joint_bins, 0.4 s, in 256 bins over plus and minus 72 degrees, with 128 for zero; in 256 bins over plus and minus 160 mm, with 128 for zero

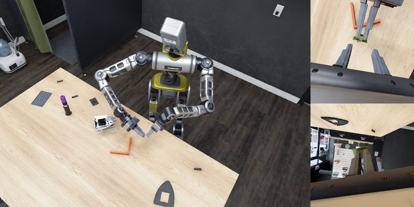R joints 50 63 -72 102 -49 21 -91, 497 -157 921, 48 79 -39, -87 36 -35, 7. L joints 64 7 -63 82 63 -75 129, 496 -108 948, 18 -52 -84, -87 31 -38, 47. Torso joints 417. Base. Camera 1323 -62 2222, -64 -2 -76, -9 99 5

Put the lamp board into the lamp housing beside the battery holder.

140 137 122 134 139 108 168 18 129 131 130 133 130 124 130 108 128 128 128 128
